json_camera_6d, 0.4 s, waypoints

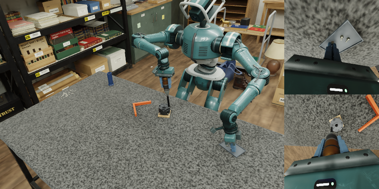R 148 -54 1337, 17 86 49, -87 -10 48, 38. L 480 286 1139, 30 86 42, 47 -51 72, 3. Base. Camera 1671, -7 -84 -54
{"right": {"position": [0.148, -0.054, 1.337], "rotation": [-0.456, 0.509, -0.730, -0.874, -0.101, 0.475], "gripper": 0.038}, "left": {"position": [0.480, 0.286, 1.139], "rotation": [-0.833, 0.022, 0.553, 0.466, -0.511, 0.722], "gripper": 0.003}, "base": [0.000, 0.000, 0.000]}

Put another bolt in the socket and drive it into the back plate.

{"right": {"position": [0.166, -0.051, 1.329], "rotation": [-0.455, 0.507, -0.732, -0.888, -0.192, 0.419], "gripper": 0.000}, "left": {"position": [0.481, 0.285, 1.138], "rotation": [-0.829, 0.013, 0.559, 0.476, -0.508, 0.718], "gripper": 0.000}, "base": [0.000, 0.000, 0.000]}
